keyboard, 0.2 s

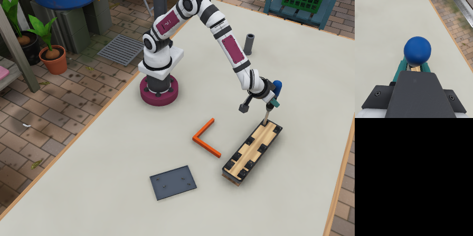R 351 826 752, 54 77 34, 55 -1 -84, 29. Camera 1764, 0 78 63, 100 -1 0

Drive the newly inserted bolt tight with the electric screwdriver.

> f1 x29
